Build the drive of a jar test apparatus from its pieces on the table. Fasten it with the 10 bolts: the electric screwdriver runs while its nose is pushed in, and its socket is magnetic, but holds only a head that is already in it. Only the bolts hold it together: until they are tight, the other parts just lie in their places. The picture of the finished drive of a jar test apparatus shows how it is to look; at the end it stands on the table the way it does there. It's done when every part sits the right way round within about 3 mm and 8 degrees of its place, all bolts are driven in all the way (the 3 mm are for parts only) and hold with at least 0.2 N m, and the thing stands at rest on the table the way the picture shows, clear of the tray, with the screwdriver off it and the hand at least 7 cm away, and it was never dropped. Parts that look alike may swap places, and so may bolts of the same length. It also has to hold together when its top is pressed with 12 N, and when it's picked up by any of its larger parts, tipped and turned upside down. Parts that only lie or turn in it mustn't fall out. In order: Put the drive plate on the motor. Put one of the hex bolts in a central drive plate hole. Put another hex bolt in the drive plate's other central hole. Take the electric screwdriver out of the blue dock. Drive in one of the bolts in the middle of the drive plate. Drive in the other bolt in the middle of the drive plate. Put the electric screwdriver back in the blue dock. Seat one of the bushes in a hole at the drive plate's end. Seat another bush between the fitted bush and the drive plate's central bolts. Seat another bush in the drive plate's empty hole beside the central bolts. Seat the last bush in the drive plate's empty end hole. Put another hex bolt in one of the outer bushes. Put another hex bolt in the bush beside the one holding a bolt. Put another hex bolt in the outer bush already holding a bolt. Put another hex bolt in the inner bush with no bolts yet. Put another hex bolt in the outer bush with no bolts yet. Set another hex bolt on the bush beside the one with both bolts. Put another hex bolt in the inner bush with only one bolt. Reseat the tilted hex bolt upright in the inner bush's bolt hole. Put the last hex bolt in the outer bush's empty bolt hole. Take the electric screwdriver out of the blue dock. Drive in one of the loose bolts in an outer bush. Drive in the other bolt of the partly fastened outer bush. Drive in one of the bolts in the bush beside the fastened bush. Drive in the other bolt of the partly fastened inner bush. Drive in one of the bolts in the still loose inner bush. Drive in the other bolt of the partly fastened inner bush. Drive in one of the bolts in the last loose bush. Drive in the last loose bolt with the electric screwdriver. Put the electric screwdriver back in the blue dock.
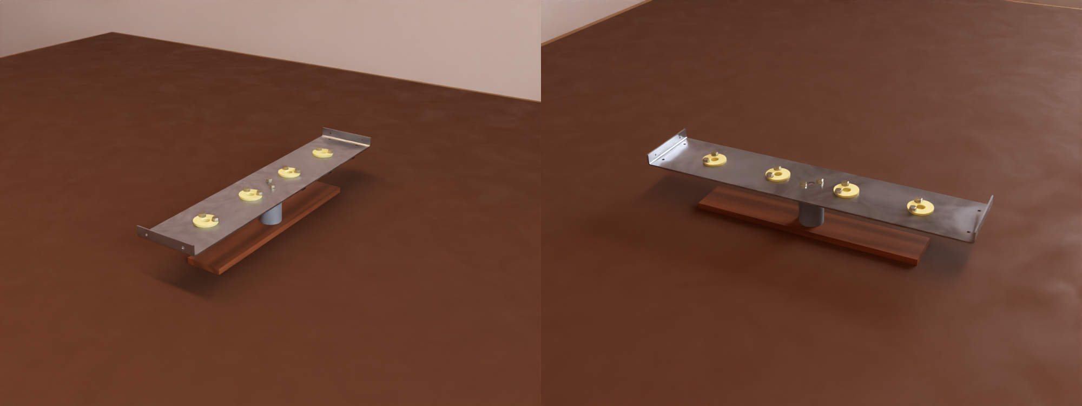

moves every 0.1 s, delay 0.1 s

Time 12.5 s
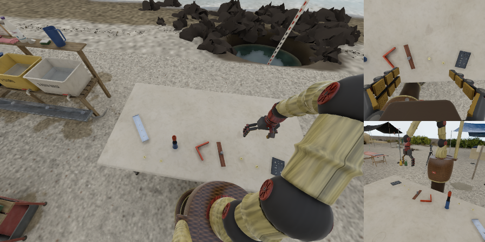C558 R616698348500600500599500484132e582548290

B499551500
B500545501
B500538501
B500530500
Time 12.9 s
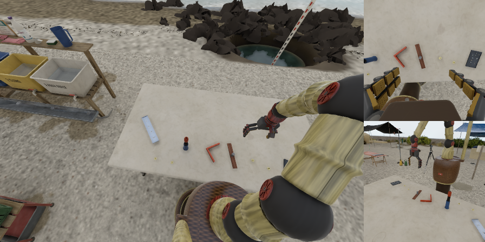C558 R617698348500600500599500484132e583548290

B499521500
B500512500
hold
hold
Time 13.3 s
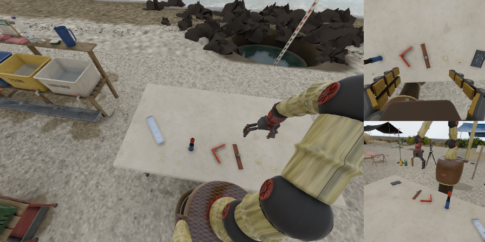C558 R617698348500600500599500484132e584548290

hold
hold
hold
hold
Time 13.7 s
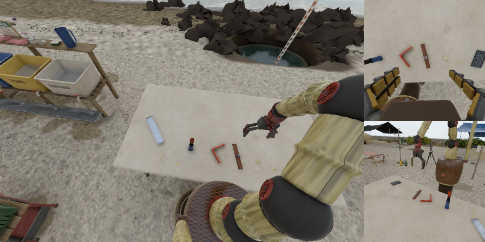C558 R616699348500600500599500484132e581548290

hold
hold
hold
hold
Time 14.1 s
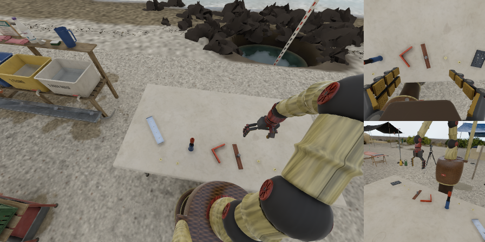C558 R616698348500600500599500484132e582548290

hold
hold
hold
R499501499
R499505499e501509503
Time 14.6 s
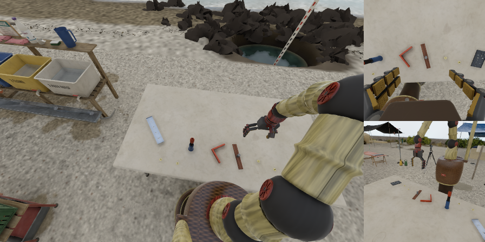C558 R616698348500600500599500484132e581548290

R499510499e501515502
R499515498e500519502
R499518499e501522503
R499522499e501526503
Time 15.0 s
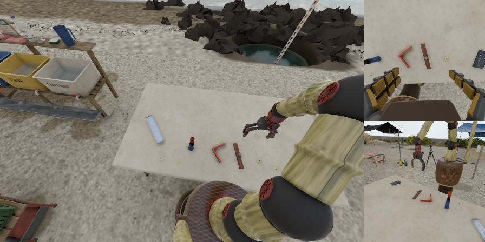C558 R616699348500600500599500484132e582547290

R499525499e501529503
R499528499e501532502
R499531499e501535502
R499533499e501537502
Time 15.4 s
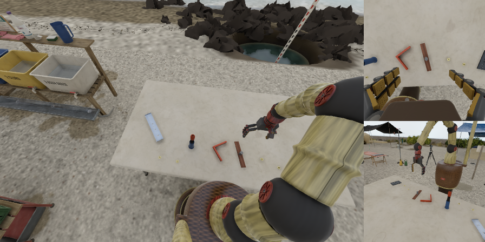C558 R616701348499600499599500484132e582549290

R499535499e501539502
R499536499e501540502
R500536499e501540502
R500536499e501540502
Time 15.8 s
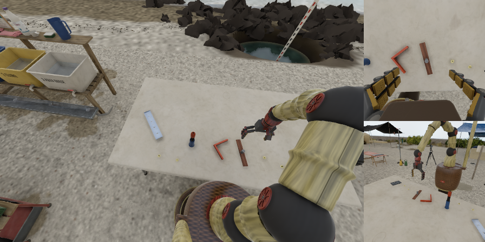C558 R616707348499600499599501484132e582555291

R499536499e500539502
R499535499e500538502
R499532499e500536502
R499530499e500533502
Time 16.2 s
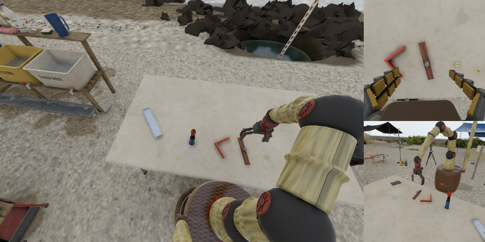C558 R616713348499600499599500484132e582561291

R499527499e501530502
R500524499e501527502
R500520499e501524502
R499516499e500520502
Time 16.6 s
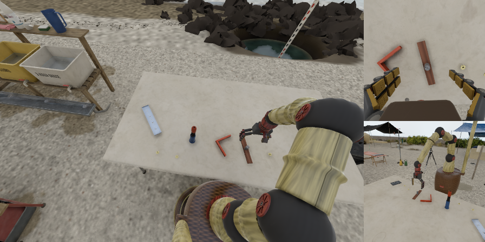C558 R616715348500600500599500484132e582563291

R499511499
R499507499e501510503
hold
hold
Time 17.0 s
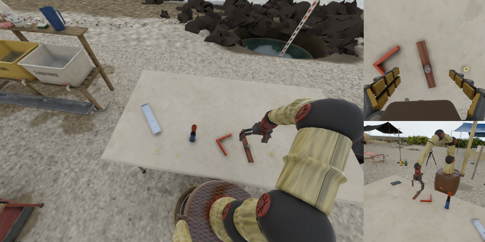C558 R616715348500600500599500484132e582564291

R500498500
hold
hold
hold
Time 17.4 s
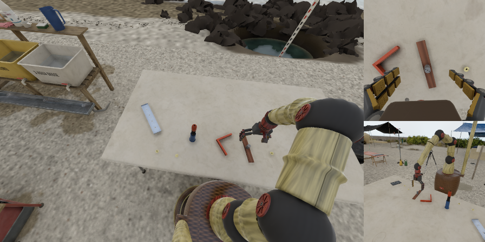C558 R616715348500600500599500484132e582565291

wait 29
R499494499500500500468
R498485500
R494477502
R488473505
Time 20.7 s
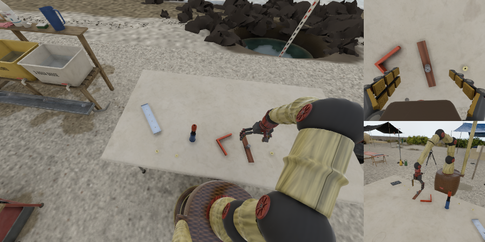C558 R616711348500600500599500484132e581563289

R478474510500499500500
R469478516
R461486519
R455493522500498500500
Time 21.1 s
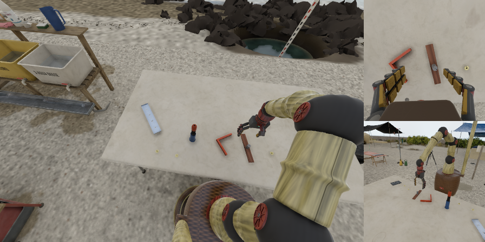C558 R606702354500600500599500485103e575558287

R452498523
R452499524500498501500
R452500524
R453500524500498501500
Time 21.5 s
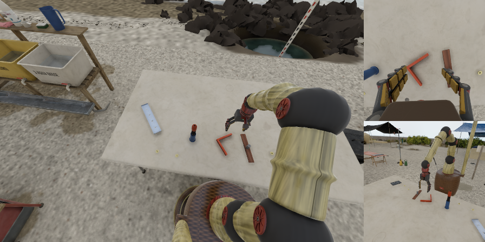C558 R586701364501600499599499487100e566557291

R453499523
R454498523501498501500
R455497524
R455498523
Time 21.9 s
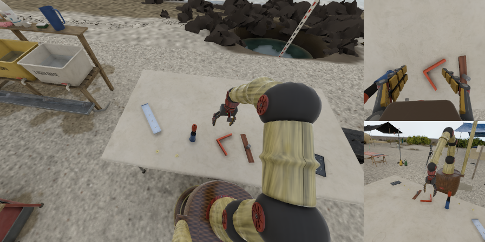C558 R565701374501600499599499489100e558559297

R454499523500498501500
R452499522
R451499521501498501500
R451498520
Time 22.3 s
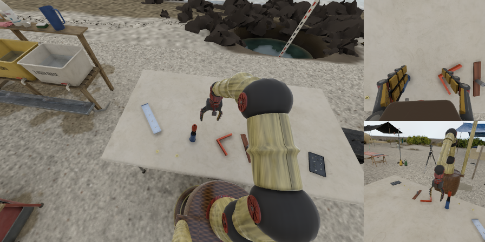C558 R545701383501600499600499491100e550562303

R451498518501498502500
R450499515
R450499515500498501500
R451500514
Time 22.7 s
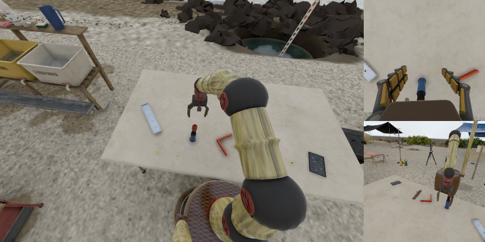C558 R523701390500600499600500494100e540566308

R450500513501498501500
R449499510501498501500e475519510
R448498508501498501500
R447499506500498501500
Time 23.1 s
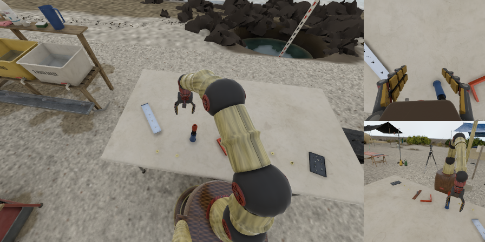C558 R502700395500600499600500496100e530570312

R446497507501498501500
R446498506
R447498506500498501500
R449498506500498501500
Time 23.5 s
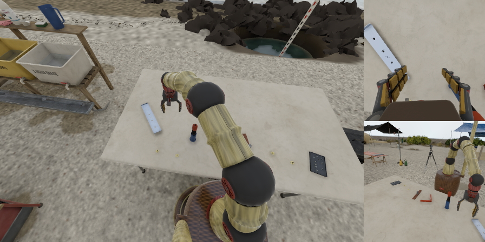C558 R478699398501600499600499499100e518576315

R450499506501498501500
R450499506501498501500
R452503506
R455511506500499501500
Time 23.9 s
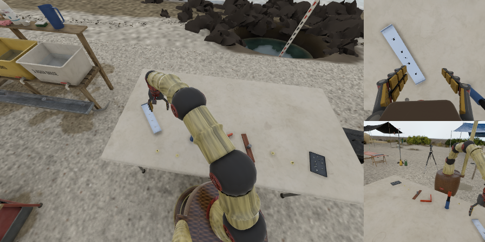C558 R456700401501600499600500502100e507584318

R464519505500498501500
R476524503
R487523500
R496517498
